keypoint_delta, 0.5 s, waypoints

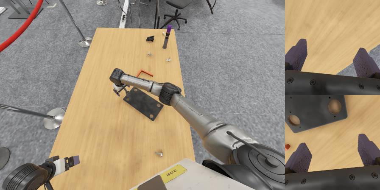R -153 656 339, 1 100 0, -67 0 -74, 94. L -376 568 -124, 0 100 0, -92 0 -40, 94. Base. Head -24 66. Camera 1513, 0 91 41, 100 0 0

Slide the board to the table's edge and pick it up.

R498540527488499510507499494 L500500500 B500500500
